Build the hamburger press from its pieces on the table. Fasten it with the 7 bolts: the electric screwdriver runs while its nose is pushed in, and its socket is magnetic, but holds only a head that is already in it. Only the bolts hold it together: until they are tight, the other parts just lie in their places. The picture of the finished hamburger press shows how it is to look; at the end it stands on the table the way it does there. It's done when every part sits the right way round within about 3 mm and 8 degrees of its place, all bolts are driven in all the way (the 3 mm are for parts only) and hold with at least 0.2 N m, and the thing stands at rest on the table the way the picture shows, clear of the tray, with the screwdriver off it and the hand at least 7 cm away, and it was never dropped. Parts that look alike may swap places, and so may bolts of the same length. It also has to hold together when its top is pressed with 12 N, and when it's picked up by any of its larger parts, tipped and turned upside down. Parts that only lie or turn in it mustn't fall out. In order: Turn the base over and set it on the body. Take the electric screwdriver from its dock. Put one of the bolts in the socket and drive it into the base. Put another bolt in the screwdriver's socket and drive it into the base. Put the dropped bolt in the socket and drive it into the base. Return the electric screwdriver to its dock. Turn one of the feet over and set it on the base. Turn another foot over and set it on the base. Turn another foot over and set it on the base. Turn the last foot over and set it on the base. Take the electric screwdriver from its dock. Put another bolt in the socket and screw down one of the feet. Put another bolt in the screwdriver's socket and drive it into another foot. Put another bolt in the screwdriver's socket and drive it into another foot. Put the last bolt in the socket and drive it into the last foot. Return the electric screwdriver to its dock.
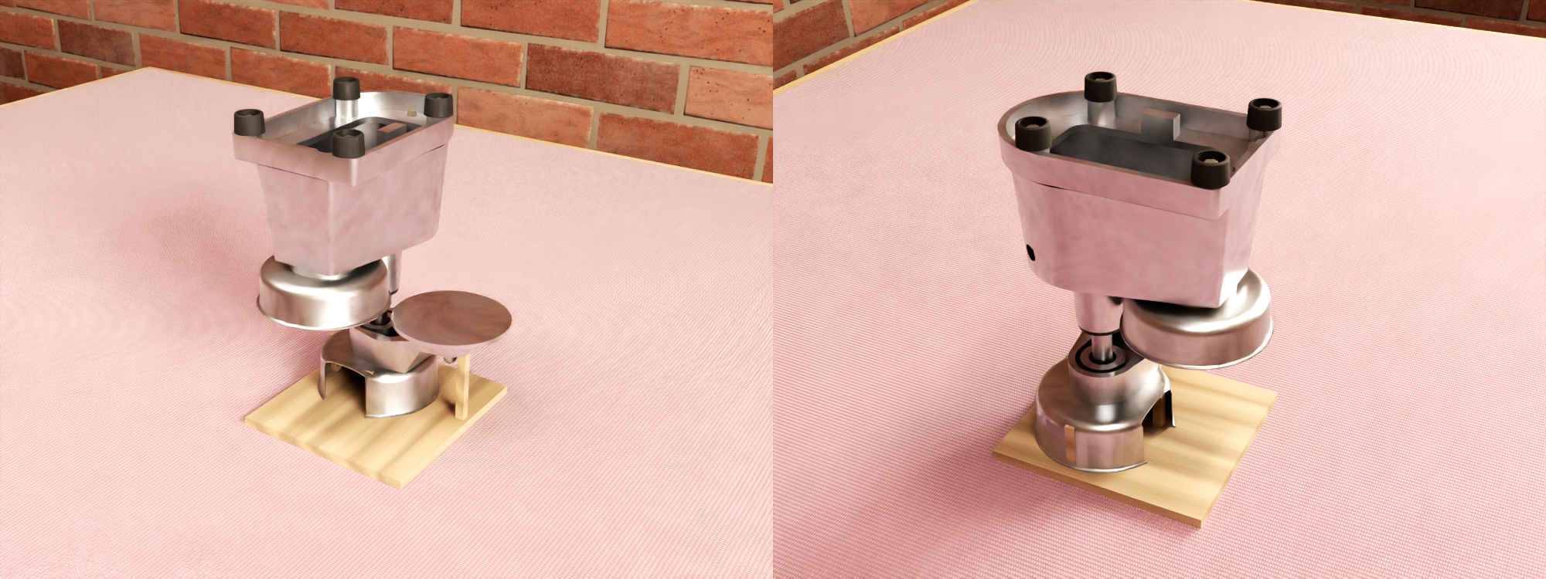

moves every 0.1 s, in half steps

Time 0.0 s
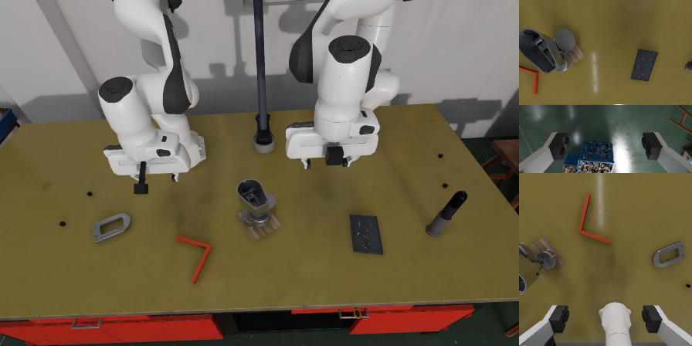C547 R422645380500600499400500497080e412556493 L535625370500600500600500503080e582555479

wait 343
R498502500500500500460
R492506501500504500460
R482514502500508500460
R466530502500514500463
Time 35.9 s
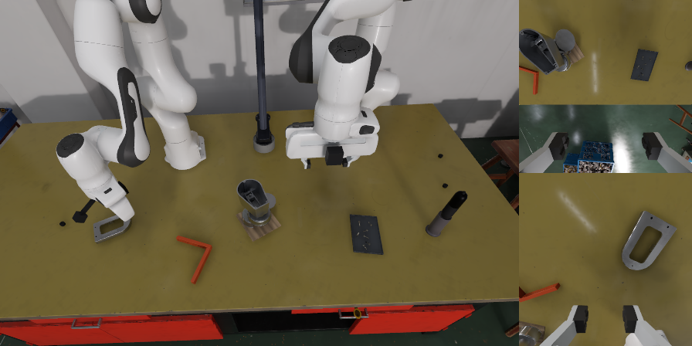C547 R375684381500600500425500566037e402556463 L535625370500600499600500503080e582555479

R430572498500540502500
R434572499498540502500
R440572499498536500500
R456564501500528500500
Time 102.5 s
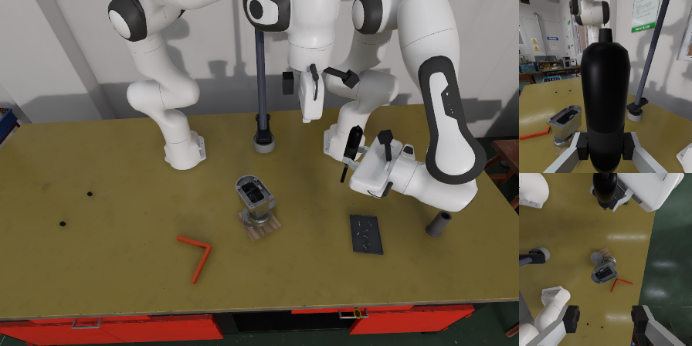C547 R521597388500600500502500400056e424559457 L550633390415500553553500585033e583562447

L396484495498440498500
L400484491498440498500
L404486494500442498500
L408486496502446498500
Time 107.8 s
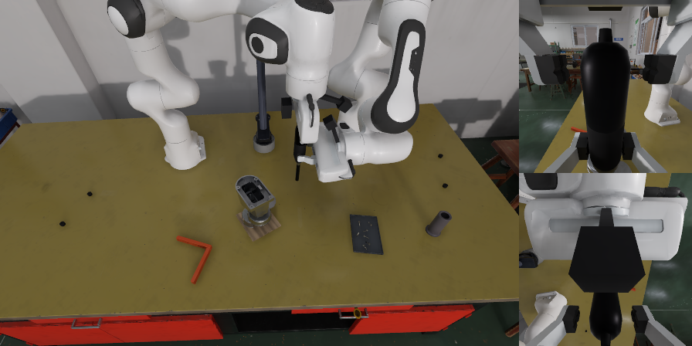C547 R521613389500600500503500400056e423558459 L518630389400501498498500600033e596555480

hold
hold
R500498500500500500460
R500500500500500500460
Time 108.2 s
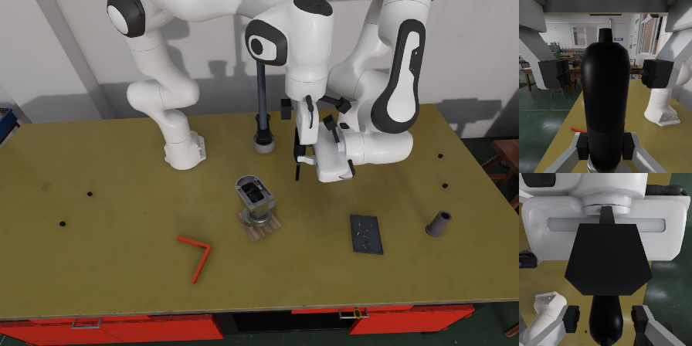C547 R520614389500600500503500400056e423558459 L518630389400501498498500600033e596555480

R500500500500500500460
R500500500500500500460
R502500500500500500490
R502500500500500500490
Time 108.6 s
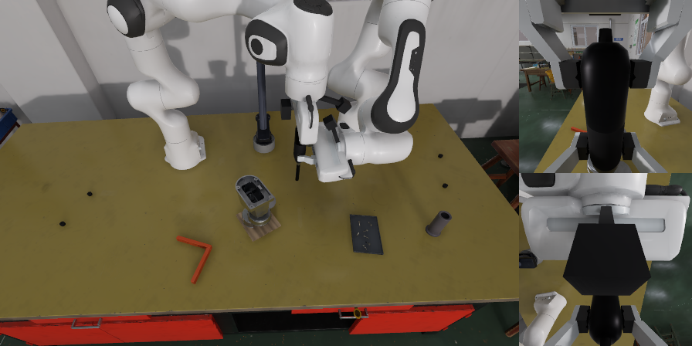C547 R520614389500600500503500400033e423558459 L518629389400501498498500600033e596555480

R500500500500500500490
hold
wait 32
L500500500500500500521
hold
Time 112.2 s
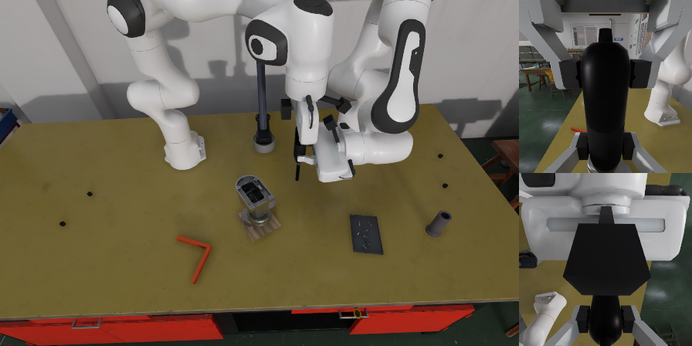C547 R520614389500600500503500400033e423558459 L518629389400500498498500600038e596555480

hold
L500500500
L502500500
L508500501
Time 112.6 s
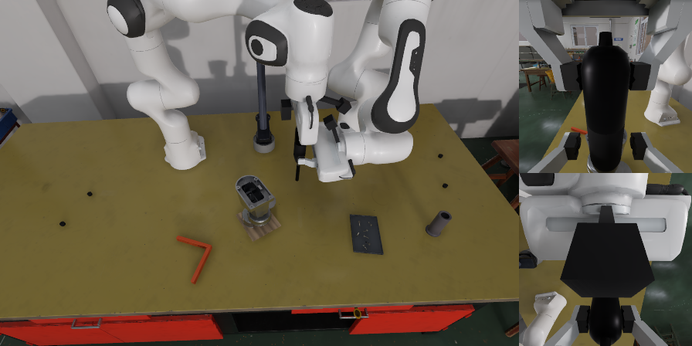C547 R520614389500600500503500400033e423558459 L518629389400501498498500600054e596555480

L516500502
L530500501
L544498501
L556502500496500496500e522504517
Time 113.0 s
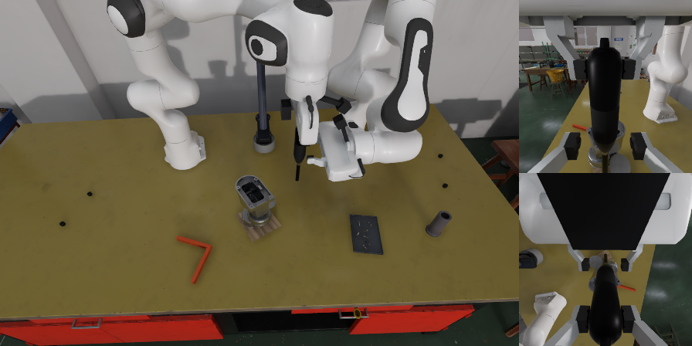C547 R520614389500600500503500400033e423558459 L526629389400501498498500600054e598555482

L558510500491500489460
L554522500482502478460
L548534499475504469460
L544544499468508460473
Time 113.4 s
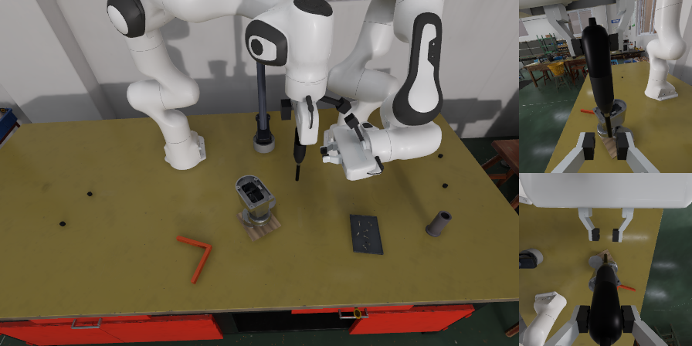C547 R520614389500600500503500400033e423558459 L536633389401514498500512599022e601556486

L543552497465510456500
L541556496463512454500
L541560496463514454500
L543562497465518454500
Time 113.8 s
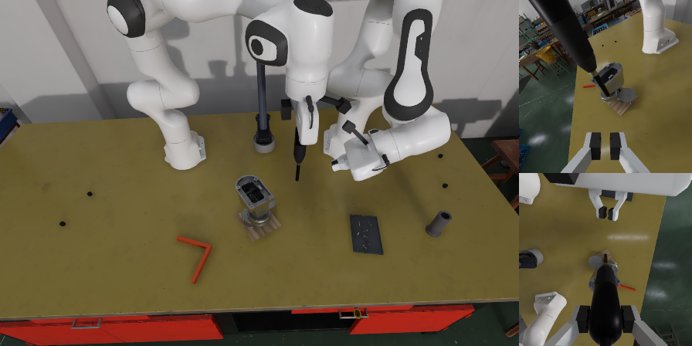C547 R520614389500600500503500400033e423558459 L546646388412547498518538591010e600556488

L545566497467520454500
L547572497469524454500
L547574497469526454500
L545578495471530455500
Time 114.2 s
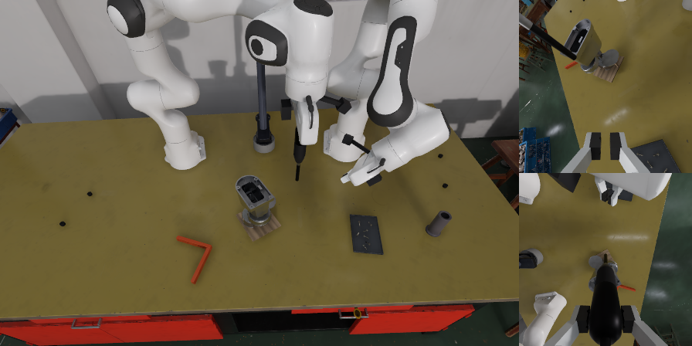C547 R520614389500600500503500400033e423558459 L555661388430572499547547575010e597555485

L543582495473532455500
L543586495477534455500
L543588495479536457500
L545592493480538458500
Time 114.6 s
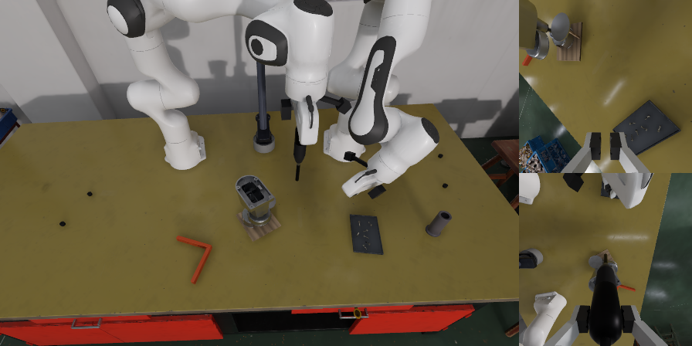C547 R520614389500600500503500400033e423558459 L565678386454589500576539551010e591555475

L545594493482538458500
L543598493484540458500
L539600492486542458500
L535598492490540461500
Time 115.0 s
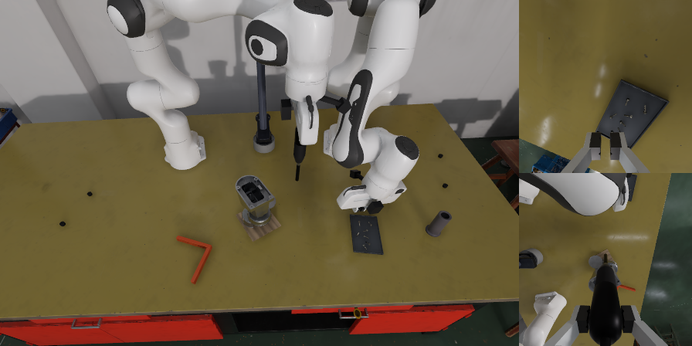C547 R520614389500600500503500400033e423558459 L574698384482598500596518522010e582558458

L533590490494538465500
L527578493495530473500
L519562496496520481500
L510540499497510490500
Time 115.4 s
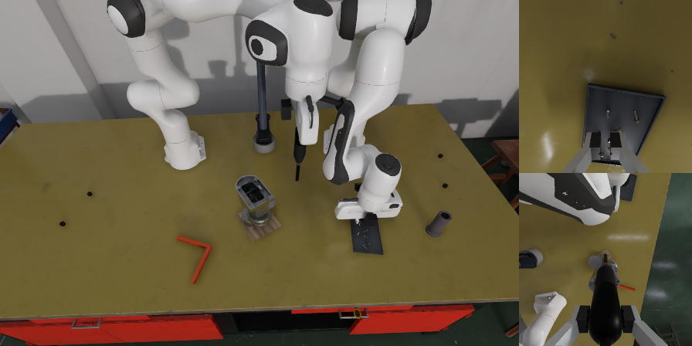C547 R520614389500600500503500400033e423558459 L579712383499600500600501503010e573566441

L504520500
L500508500500500498500
hold
hold
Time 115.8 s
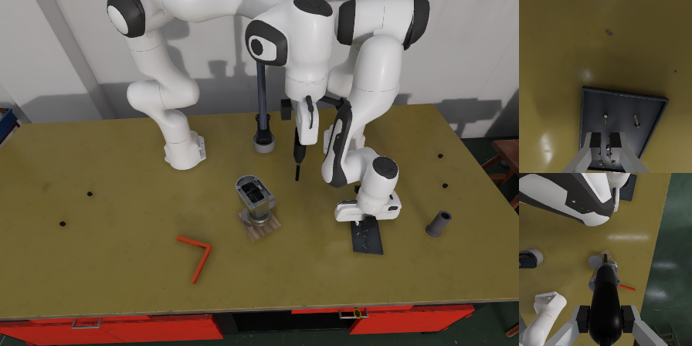C547 R520614389500600500503500400033e423558459 L579714383500600500600500503010e571568439

hold
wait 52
L500504502
L502510502
L502516502
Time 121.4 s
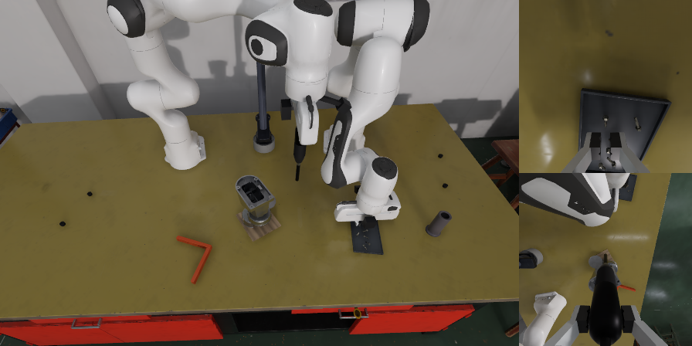C547 R520614389500600500503500400033e423558459 L579715383500600500600500502010e571568438

L502518502
L500516500
L500512500
hold
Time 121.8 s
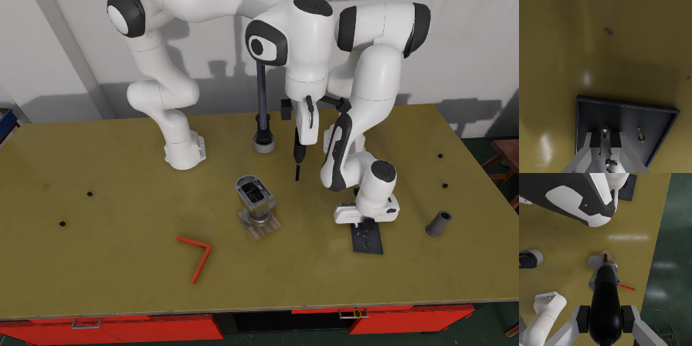C547 R520614389500600500503500400033e423558459 L579719384500600500600500503010e571570435

L498502500
hold
hold
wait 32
R500498500500502500500 L500500500500500500491
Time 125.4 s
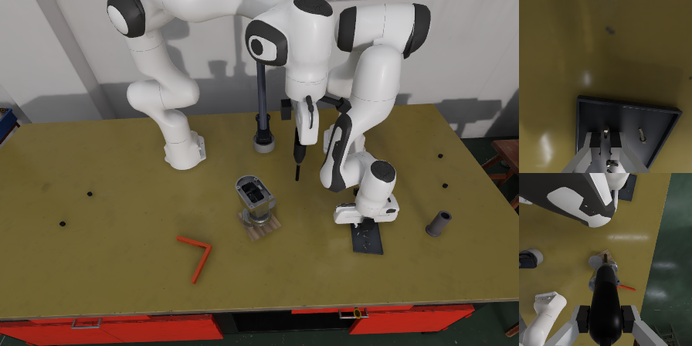C547 R520614389500600500503500400033e423558459 L579719383500600500600500503010e571571434

R500498500500504500500
R500498500500506500500
R500498500500510500500
R500500500500516500500
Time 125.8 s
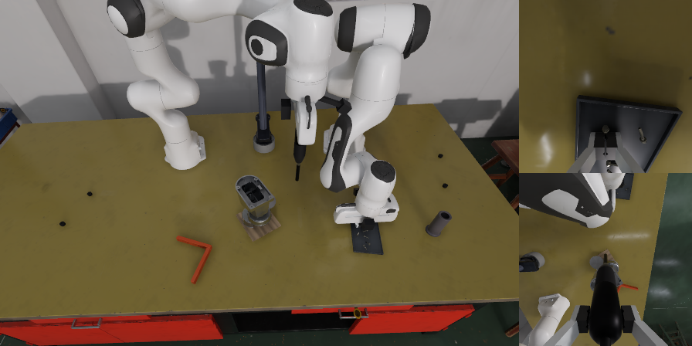C547 R520614389500600500496500400033e423558459 L579719383500600500600500503002e571571434

R500500500500520500500
R500500498500522500500
R500500498500522500500
R500500498500522500500
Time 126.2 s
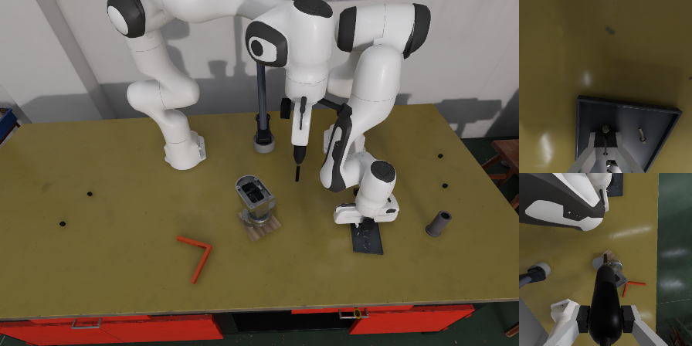C547 R520614388500600500482500402033e423558459 L579719383500600500600500503002e571571434

R500500500500522500500 L502494500
R500500500500522500500 L500486500
R500500500500522500500 L498476500500496504500
R500498500500522500500 L494470501501490508500
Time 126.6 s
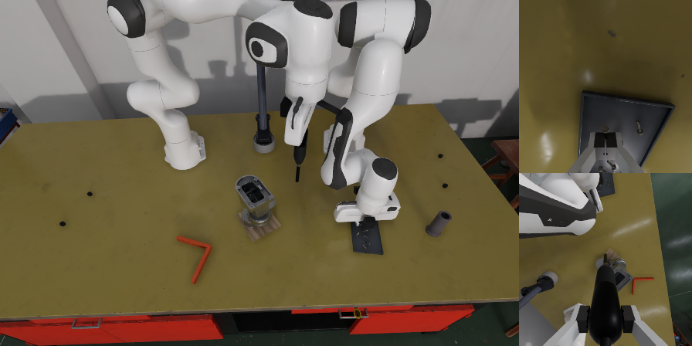C547 R521615388500600500464500407033e423559459 L579715383498600500600502505002e572569437

R500498500500520500500 L486462502502482516500
R500498500500520500500 L475458503503474526500
R502500500500522500500 L468458502504466535500
R502500500500522500500 L461458504508462539500
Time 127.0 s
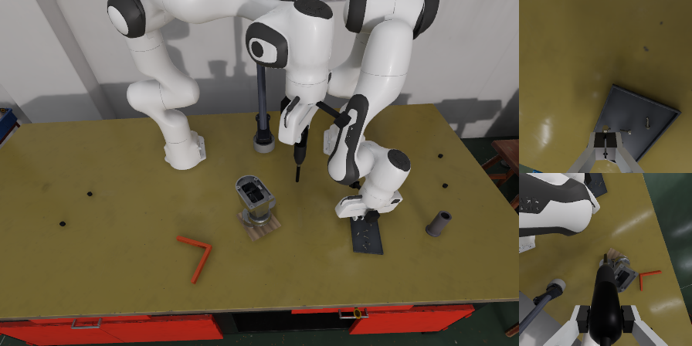C547 R521615388500600500450500414033e423559459 L573707384479598499595521525002e577563445

R500500498500522500500 L457458503512460542500
R500498498500522500500 L457456503516460542500
R500500500500522500500 L455458503520460542500
R500500500500522500500 L453458503521462543500
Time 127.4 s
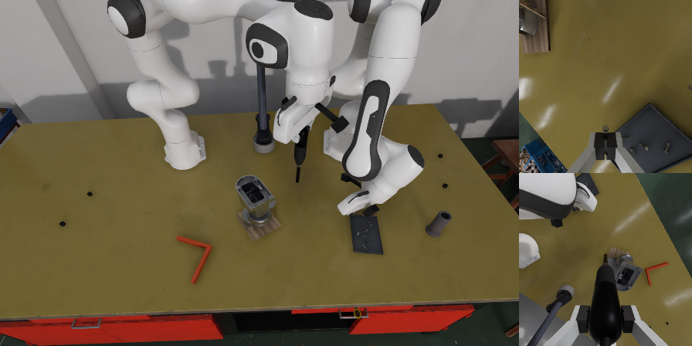C547 R521615388500600500436500423033e423559458 L564698385452588499574541554002e581560452

R500500500500522500500 L451458505523464543500
R500498498500522500500 L449458504525466543500
R500498500500520500500 L447458506527468543500
R500498498500522500500 L445460506531468544500
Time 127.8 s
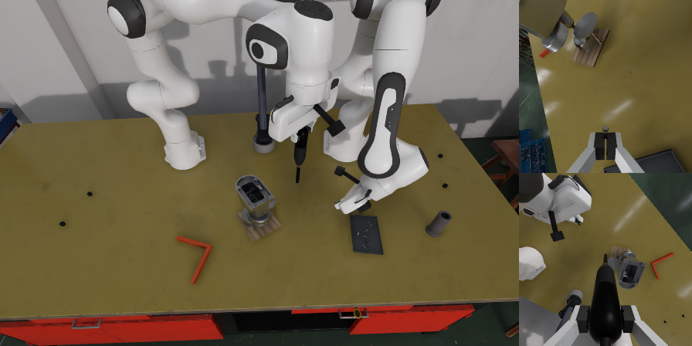C547 R521616388500600500425500434033e423559458 L553690386428570499544546577002e583559455

R500500500500522500500 L445460504534470542500
R500500498500522500500 L441462504536474542500
R500500500500522500500 L439462505538478542500
R502500500500522500500 L437462507538480542500
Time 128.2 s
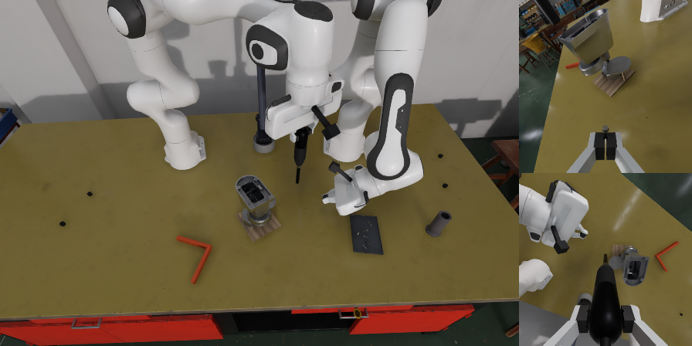C547 R521616388500600499416500446033e423559458 L543683387413550499519535592002e583559455

R502500500500520500500 L437462505540482543500
R502500498500520500500 L435464505540484541500
R500500498500522500500 L435468505538488536500
R500500500500522500500 L439474505531492530500
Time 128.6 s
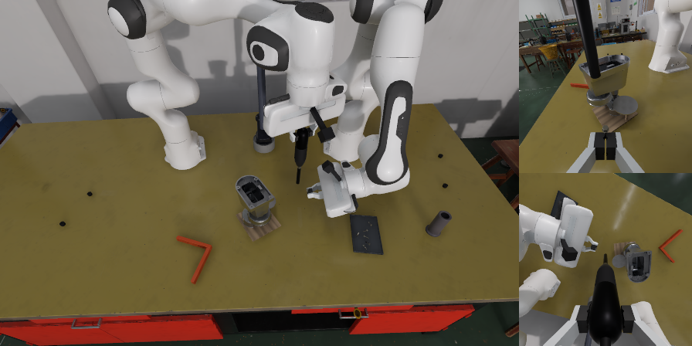C547 R521616387500600499408500460033e424559458 L529675388403525498501510599002e582560451

R500502500500520500500 L449486504522494522500
R500506500500516500500 L460494502513496513500
R500510500500510500500 L476498501
R500508500 L488498501
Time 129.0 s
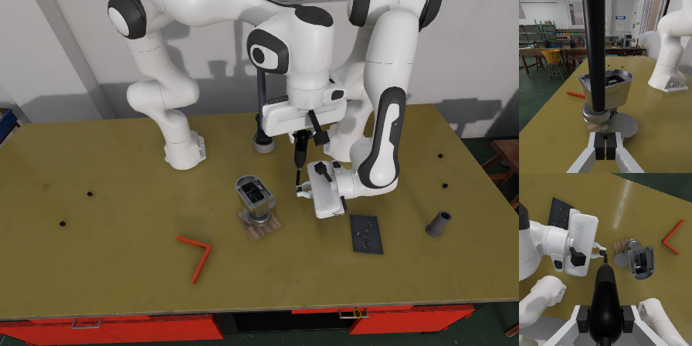C547 R521618387500600499404500471033e424559458 L521673389401515498497499600002e580561448

R500506502
R498504502
hold
hold
R500498500500502500500
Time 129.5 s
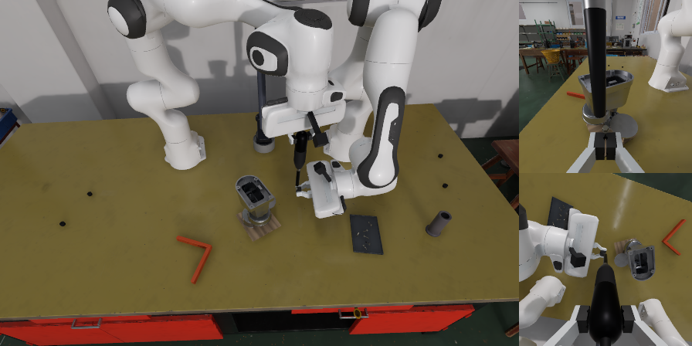C547 R521619388500600499404500471033e423559458 L520673389401515498498499600002e580561449

hold
hold
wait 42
R500502502
R500506504
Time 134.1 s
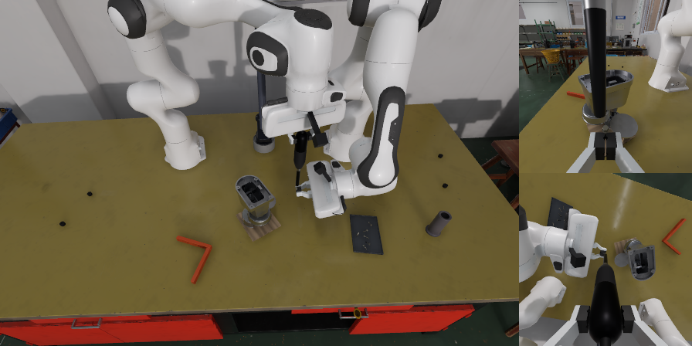C547 R521619388500600499404500472033e423559458 L520673389401515498498499600002e580561449

R499512506
R499516506
R500514504
R500510502
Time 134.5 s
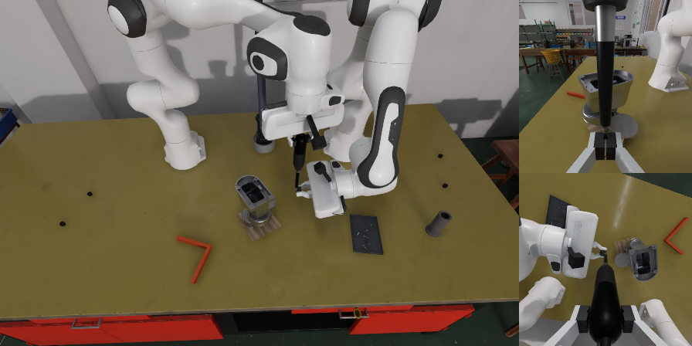C547 R521622389500600500404500472033e423559459 L520673389401515498498499600002e580561449

hold
hold
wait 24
R500500498
R502504498
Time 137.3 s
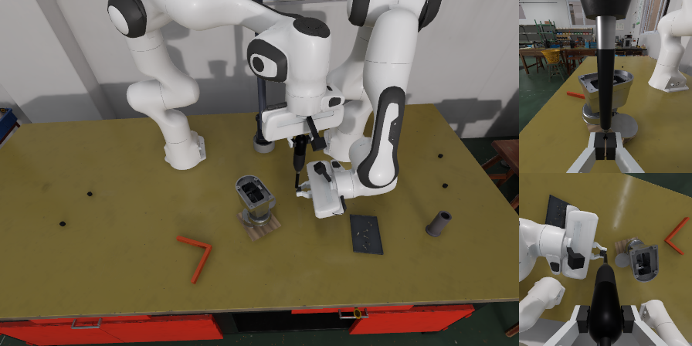C547 R521623389500600499404500472033e423559459 L520673389401515498498499600002e580561449

R502508500
R500510502
R500510502
R500512500
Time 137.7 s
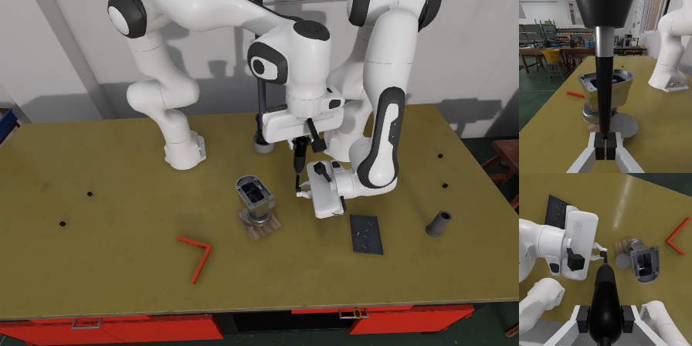C547 R521624389500600499404500472033e423559459 L520674389401515498497499600002e580561448

R500514500
R498512500
R500512500
hold
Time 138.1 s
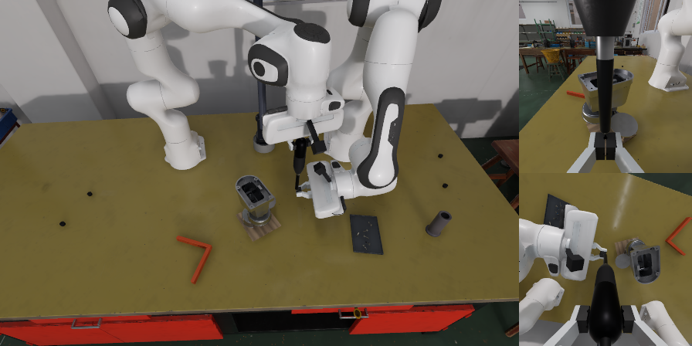C547 R521626389500600499404499472033e424559458 L520674389401515498498499600002e580561448

hold
hold
R500504500
R500502500
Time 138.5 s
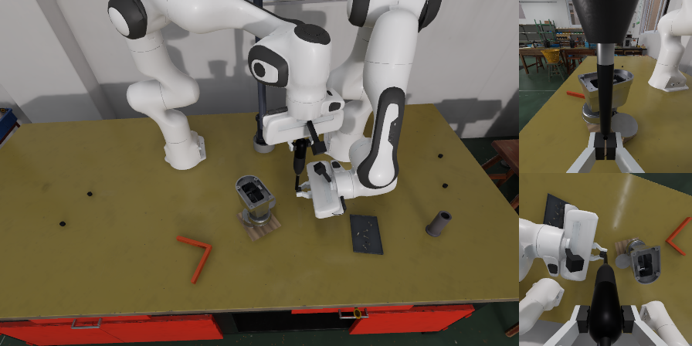C547 R521626389500600500404499472033e424559458 L520674389401515498498499600002e580561448

R500500500
R500498500
R500498500
hold
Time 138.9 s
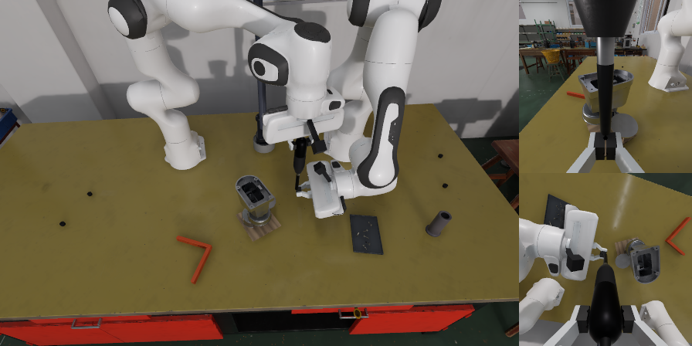C547 R521625389500600499404499472033e424559458 L520673389401515498498500600002e580561448

hold
hold
hold
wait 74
L500500500500500500514
